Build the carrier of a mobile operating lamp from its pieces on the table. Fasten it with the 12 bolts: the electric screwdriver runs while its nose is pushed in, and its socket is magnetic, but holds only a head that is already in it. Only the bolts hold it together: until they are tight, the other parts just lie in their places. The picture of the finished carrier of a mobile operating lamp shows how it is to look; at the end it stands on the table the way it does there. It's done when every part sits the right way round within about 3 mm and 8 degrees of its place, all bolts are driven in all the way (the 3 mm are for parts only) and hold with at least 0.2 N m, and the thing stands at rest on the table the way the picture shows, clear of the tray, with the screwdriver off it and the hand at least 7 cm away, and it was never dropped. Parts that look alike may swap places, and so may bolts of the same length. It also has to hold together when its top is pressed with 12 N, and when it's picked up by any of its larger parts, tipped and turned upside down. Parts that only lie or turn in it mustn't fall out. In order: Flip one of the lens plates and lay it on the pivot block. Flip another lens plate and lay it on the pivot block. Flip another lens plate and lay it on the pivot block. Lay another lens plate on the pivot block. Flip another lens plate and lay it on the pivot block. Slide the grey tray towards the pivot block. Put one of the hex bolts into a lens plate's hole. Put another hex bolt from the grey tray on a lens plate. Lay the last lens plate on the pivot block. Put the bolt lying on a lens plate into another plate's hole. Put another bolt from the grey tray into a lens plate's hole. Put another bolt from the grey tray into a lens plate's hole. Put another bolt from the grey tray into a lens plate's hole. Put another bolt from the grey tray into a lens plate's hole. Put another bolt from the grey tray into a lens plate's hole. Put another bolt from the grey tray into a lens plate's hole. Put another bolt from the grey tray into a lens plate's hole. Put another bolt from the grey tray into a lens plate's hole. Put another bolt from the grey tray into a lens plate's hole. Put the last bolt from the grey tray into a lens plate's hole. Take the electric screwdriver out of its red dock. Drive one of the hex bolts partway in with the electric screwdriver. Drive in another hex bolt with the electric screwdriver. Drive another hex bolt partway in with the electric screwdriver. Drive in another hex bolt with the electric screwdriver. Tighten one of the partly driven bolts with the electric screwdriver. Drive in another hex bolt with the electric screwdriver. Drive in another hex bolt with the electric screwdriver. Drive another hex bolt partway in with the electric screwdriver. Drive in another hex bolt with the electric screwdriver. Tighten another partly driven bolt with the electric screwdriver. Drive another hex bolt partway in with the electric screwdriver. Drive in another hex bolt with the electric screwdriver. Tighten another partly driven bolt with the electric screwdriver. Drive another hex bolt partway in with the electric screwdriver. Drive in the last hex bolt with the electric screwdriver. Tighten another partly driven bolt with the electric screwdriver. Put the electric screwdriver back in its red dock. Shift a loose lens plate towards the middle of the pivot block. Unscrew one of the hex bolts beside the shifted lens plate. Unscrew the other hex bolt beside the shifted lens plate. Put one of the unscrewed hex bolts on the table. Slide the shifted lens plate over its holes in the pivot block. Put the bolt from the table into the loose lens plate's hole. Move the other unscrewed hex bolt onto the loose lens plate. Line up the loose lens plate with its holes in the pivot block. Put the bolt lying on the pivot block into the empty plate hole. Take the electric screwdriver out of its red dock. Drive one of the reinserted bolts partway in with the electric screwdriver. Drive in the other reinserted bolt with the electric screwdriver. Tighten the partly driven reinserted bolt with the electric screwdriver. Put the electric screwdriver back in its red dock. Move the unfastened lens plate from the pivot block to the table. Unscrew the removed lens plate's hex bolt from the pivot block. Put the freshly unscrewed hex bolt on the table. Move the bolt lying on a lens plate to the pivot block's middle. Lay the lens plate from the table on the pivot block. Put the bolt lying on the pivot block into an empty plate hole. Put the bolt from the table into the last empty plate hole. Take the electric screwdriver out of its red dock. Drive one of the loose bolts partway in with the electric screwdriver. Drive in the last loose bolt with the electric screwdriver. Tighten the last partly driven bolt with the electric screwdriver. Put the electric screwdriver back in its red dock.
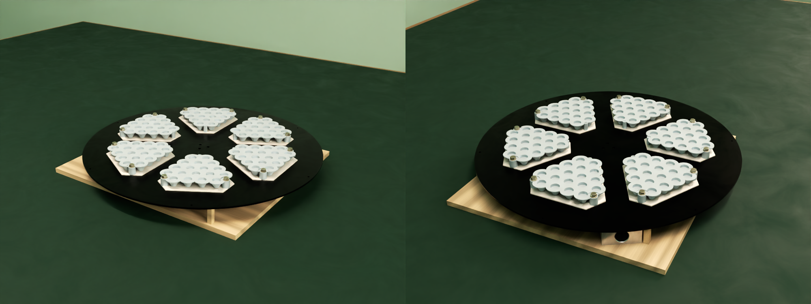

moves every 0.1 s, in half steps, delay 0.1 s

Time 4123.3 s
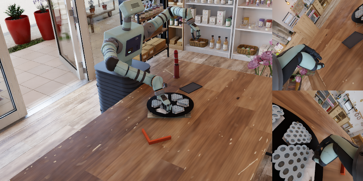C529 R531744616499600502559502419000t514532590i516546592m506537554e450667637 L606680766500600502433499574010t513473605i518449605m503450605e567647855

R499500501500448500500
R497500503500450500500
R496500501500450500500
R497498500500448500500
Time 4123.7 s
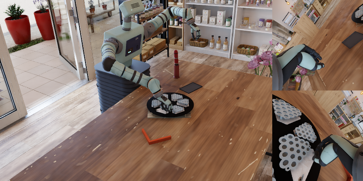C529 R531744616498600501585502447000t514532590i516546592m506538554e447666637 L606680766500600502433499574010t513473605i518449605m503450605e567647855

R497498500500448500500
R497498500501450499500
R499498501501450499500t501504498
R499498501500448500500
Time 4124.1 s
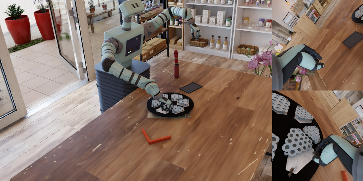C529 R531744616498600501599502484000t514532590i516546592m506538554e446670637 L606680766500600502433499574010t513473605i518449605m503450605e567647855

R499498501500448500500
R499498501501448499500
R499498501501448499500i501496498
R497498503500448500500
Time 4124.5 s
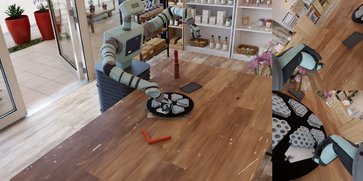C529 R530744615498600500597502524000t514531591i516545592m506538554e449678638 L606680766500600502433499574010t513473605i518449605m503450605e567647855

R497498503500452500500
R499498501500462500500
R499498501500474500500
R499498501500486500500
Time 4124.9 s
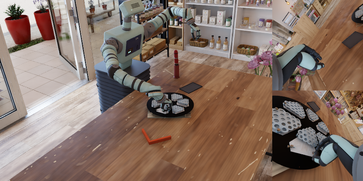C529 R530744615498600499584502554000t514531591i516545592m506538554e456682639 L606680766500600502433499574010t513473605i518449605m503450605e567647855

hold
R499498501499500501500
hold
hold
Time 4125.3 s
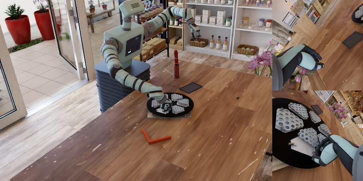C529 R530744615498600499582502557000t514531591i516545592m506538554e457682640 L605680766500600502433499574010t513473605i518449605m503450605e567647855

hold
hold
hold
Rt501502499i500498499
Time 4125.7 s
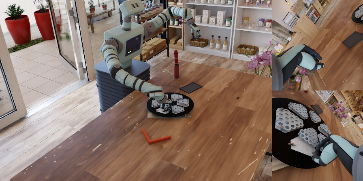C529 R530744615498600499582502557000t514531591i516545592m506538554e457682640 L606680766500600502433499574010t513473605i518449605m503450605e567647855

Rt499500500i500499500
Rt500499500i500501500
Rt500498500i500502500
Rt500497500i500503500
Rt500496500i500504500
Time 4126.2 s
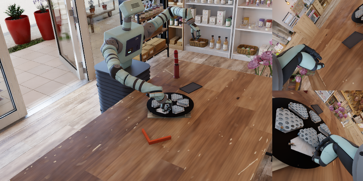C529 R530744615498600499582503557000t514530591i516546592m506538554e457682640 L606680766500600502433499574010t513473605i518449605m503450605e567647855

Rt500495500i499507500m500499504
Rm500500505
Rm500500505
Rm500500505
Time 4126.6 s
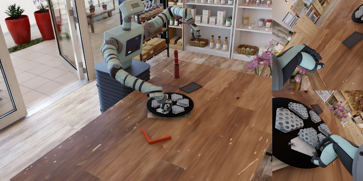C529 R530744615498600499582502557007t514525591i515553592m506537558e457682640 L606680766500600502433499574010t513473605i518449605m503450605e567647855

hold
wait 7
Rm500500501
hold
hold
